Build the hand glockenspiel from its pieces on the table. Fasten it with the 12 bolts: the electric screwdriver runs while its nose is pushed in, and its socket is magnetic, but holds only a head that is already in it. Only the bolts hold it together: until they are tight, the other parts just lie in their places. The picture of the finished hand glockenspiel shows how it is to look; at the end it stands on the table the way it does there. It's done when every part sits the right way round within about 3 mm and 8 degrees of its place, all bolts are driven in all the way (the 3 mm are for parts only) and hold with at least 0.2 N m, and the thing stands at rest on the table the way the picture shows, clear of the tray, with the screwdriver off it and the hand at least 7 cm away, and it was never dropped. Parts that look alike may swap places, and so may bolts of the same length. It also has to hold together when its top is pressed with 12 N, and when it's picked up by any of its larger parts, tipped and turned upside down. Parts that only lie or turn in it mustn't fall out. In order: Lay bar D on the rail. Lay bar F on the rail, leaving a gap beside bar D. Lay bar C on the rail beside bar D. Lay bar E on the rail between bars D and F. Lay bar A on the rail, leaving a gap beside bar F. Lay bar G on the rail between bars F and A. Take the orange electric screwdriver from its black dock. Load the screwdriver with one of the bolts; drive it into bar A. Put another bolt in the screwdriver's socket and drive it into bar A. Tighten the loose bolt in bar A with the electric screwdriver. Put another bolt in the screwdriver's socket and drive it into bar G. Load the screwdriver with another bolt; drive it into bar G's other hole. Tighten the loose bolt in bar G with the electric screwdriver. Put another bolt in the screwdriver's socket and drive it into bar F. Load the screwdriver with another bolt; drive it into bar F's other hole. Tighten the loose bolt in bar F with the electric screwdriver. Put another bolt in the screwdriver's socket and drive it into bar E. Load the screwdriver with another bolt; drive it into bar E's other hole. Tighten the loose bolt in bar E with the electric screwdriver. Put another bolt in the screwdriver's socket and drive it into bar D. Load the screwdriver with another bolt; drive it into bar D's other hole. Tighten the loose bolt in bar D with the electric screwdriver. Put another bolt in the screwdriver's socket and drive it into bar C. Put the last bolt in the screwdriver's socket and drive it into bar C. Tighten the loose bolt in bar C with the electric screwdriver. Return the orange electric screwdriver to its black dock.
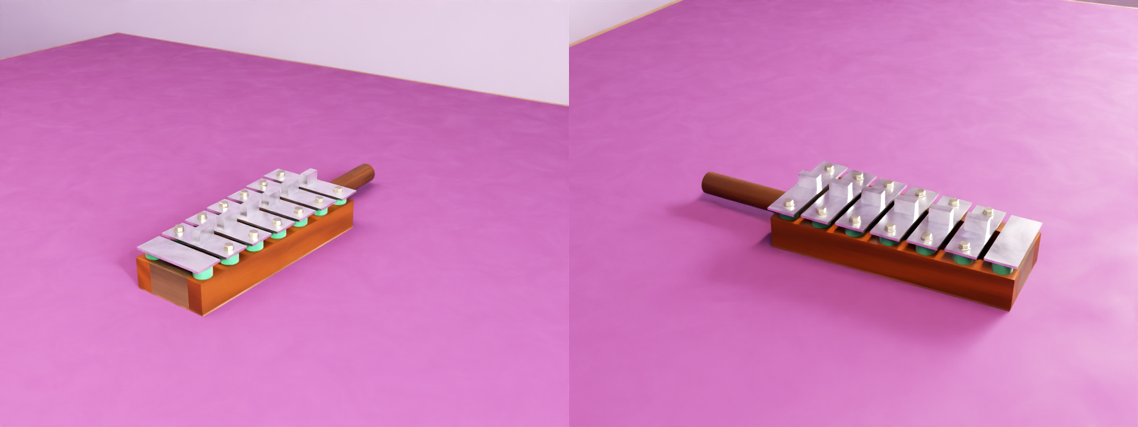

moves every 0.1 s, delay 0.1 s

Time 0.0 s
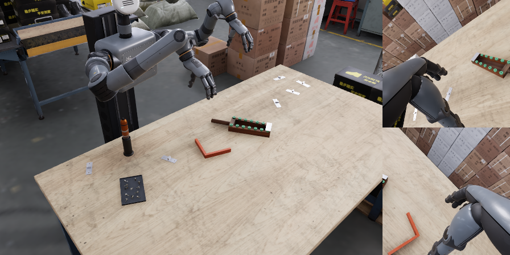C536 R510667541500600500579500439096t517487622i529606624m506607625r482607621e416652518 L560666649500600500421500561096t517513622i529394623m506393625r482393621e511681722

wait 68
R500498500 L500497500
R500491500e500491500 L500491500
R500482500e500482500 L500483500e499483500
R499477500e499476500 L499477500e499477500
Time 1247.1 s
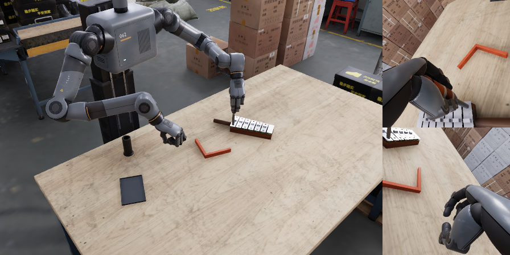C536 R481716510500600500598500480003t517533607i525560609m506544575r487541567e368678518 L551713577501600502494498600020t520474623i525438624m506437624r486457556e514671681

hold
hold
hold
hold
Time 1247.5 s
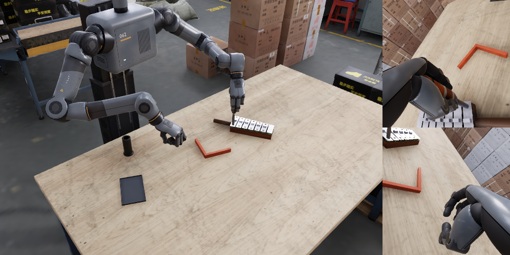C536 R481716510500600500598500480003t517533607i525560609m506544575r487541567e368678518 L551713577501600502494498600020t520474623i525438624m506437624r486457556e514671681

hold
hold
hold
hold
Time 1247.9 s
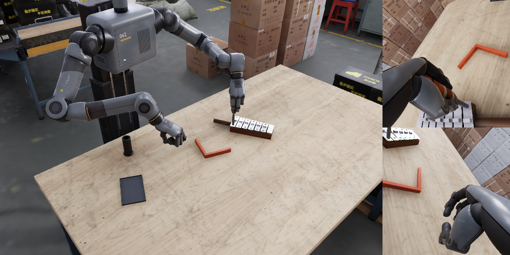C536 R481716510500600500598500480003t517533607i525560609m506544575r487541567e368678518 L551713577501600502494498600020t520474623i525438624m506437624r486457556e514671681

hold
hold
hold
hold
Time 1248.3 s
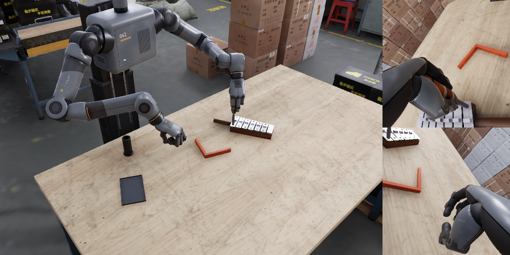C536 R481716510500600500598500480003t517533607i525560609m506544575r487541567e368678518 L551713577501600502494498600020t520474623i525438624m506437624r486457556e514671681

L500514502
L499510502
L499505502
L499501501500500501500
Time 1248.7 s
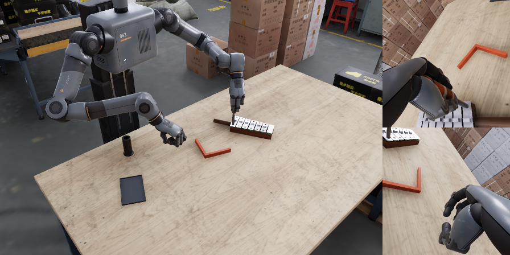C536 R481717510500600500598500480003t517533607i525560609m506544575r487541567e368678518 L551713578501600502494498600020t520474623i525438624m506436624r486457556e514671681

L499498501t501474492i499513496m500512496
L499499501t500491498i500504499m500504499
L499501501t500501500i500499500m500500499
Lt500501500m500499500
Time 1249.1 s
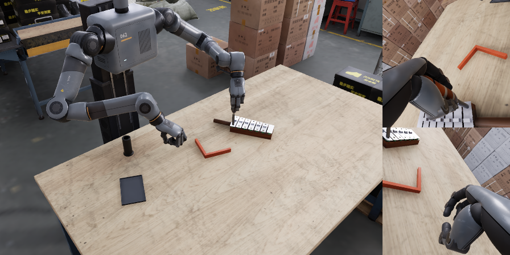C536 R481717510499600500598501480003t517533607i525560609m506544575r487541567e368678518 L550712578500600502494498600023t520475624i525437625m506435624r486457556e514671682

Lt500501500i500498500m500499500
Lt500502500i500498500m500498500
Lt500504500i500496500m500496500
hold
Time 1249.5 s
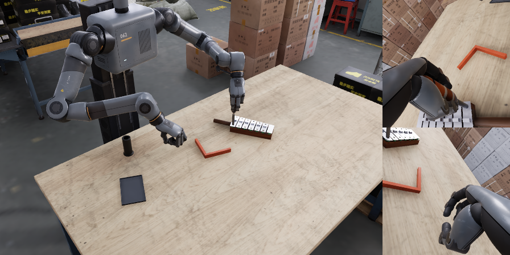C536 R481717510499600500598501480003t517533607i525560609m506544575r487541567e368678518 L550712578500600502494498600028t520478624i525434625m506433624r486457556e514670682

Lt500501500
Lt499499500i500497500m500499500r500501505
L500500500t498498500m500499500r500503506
L500498500r500502507
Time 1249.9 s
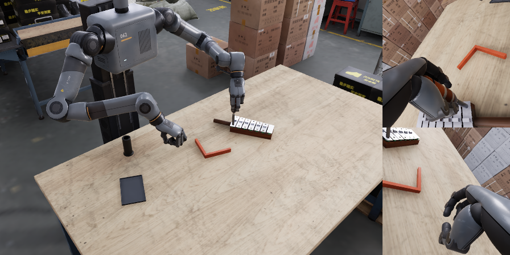C536 R481717510499600500598501480003t517533607i525560609m506544575r487541567e368678518 L550712578500600502494498600032t519479624i526430625m506430624r487459560e514670682

L501496500t498499500r500501505
L503497500499500500500t499499500r500500504
L504499500498500500500r500500503
L502501501498500500500
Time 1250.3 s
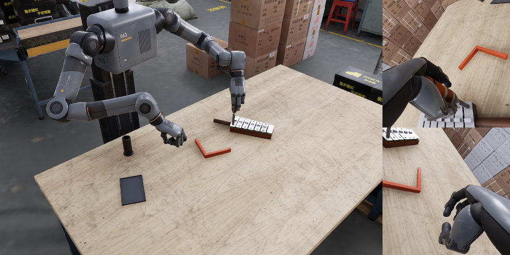C536 R481717510499600500598501480003t517533607i525560609m506544575r487541567e368678518 L551711578500600501494499600031t517477624i526429625m506430624r487460566e514670682

L501502501
L500503500
L500504500
L500504500
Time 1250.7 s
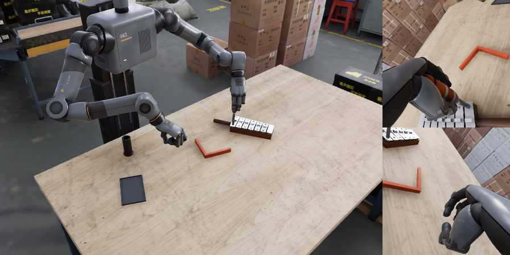C536 R481717510499600500598501480003t517533607i525560609m506544575r487541567e368678518 L552712578500600500494500600031t517477624i526429625m506430624r487460567e514670682

L500504500
L500504500
hold
Lt500497500i500503500m500502500
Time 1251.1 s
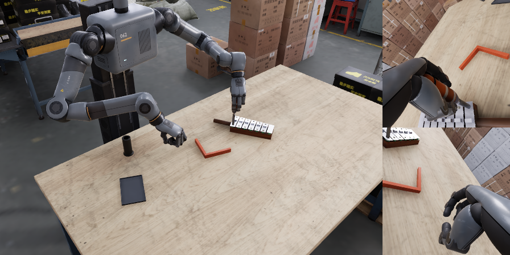C536 R481717510499600500598501480003t517533607i525560609m506544575r487541567e368678518 L552712578500600500494500600031t517477624i526430625m506430624r487460567e514671682

Lt500495500i499505500m500505500
Lt499500500i499505500
Li499506500m500505500
Li500501500m500505500
Lt501492499i500503499m500502499
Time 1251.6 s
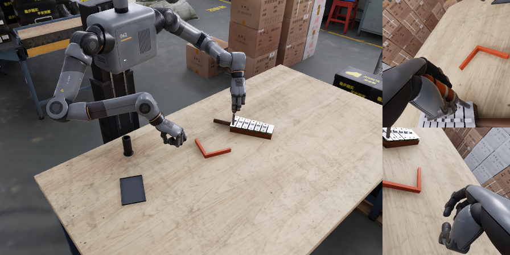C536 R481717510499600500598501480003t517533607i525560609m506544575r487541567e368678518 L552712578500600500494500600026t517477624i525435625m506435625r487460567e514671682

Lt502478494i499509497m500506497r500500498
Lt504467489i499515495m500512494r500500497
Lt504466487i499516494m500514494
Lt504466487i499517494m500514494r500500497
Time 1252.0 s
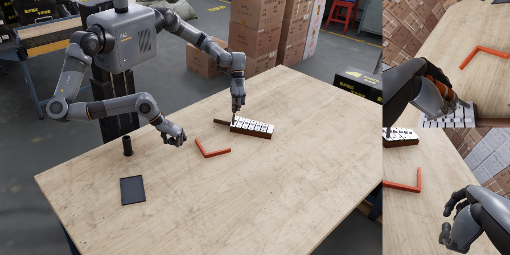C536 R481717510499600500598501480003t517533607i525560609m506544575r487541567e368678518 L552712578500600500494500600022t517474623i525436625m506436624r487460564e514671682

Lr500500497
hold
Lr500500497
hold
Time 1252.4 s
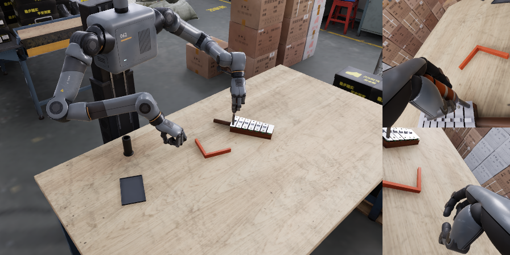C536 R481717510499600500598501480003t517533607i525560609m506544575r487541567e369678518 L552712578500600500494500600021t516474623i525436624m506436624r487460561e514671682

Lr500499497
hold
Lr500499498
Lr500499498
hold
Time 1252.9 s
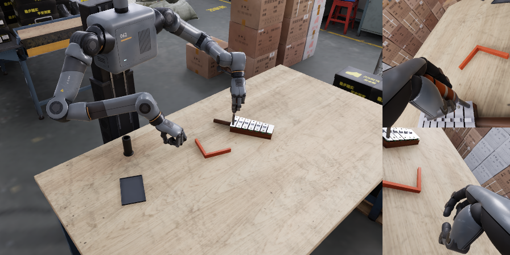C536 R481717510499600500598501480003t517533607i525560609m506544575r487541567e368678518 L552712578500600500494500600021t516474623i525436624m506436624r487458557e514671682

Lr500499499
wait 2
L500501500
L501500499500500501500
L506500497502500506500
L512501495504500511500
